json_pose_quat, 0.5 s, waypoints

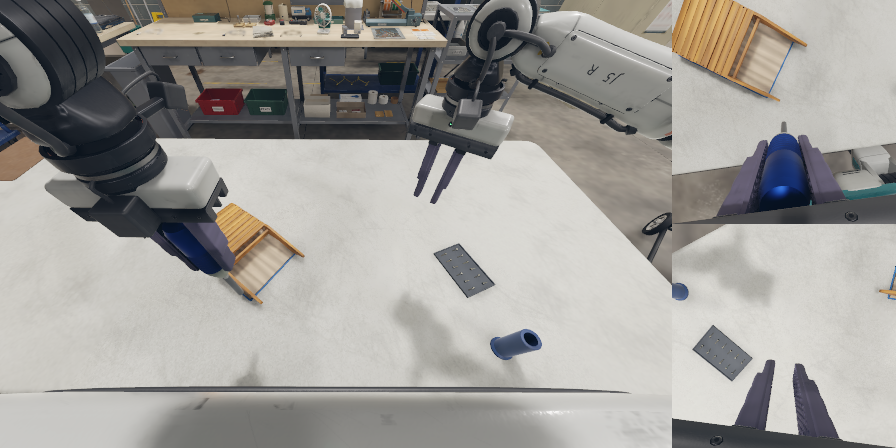R 474 -184 279, 0 0 -100, 56 83 0, 23. L 306 185 303, 0 0 -100, -1 -100 0, 37. Base. Head 0 52. Camera 145 0 597, 62 0 -79, 0 -100 0
{"right": {"position": [0.474, -0.184, 0.279], "rotation": [0.000, 0.295, 0.956, -0.001], "gripper": 0.023}, "left": {"position": [0.306, 0.185, 0.303], "rotation": [0.001, 1.000, -0.007, -0.001], "gripper": 0.037}, "base": [0.000, 0.000, 0.000], "head": [0.002, 0.907]}

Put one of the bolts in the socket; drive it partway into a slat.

{"right": {"position": [0.472, -0.209, 0.258], "rotation": [0.002, 0.327, 0.945, -0.005], "gripper": 0.009}, "left": {"position": [0.306, 0.184, 0.304], "gripper": 0.000}, "head": [0.003, 0.909]}
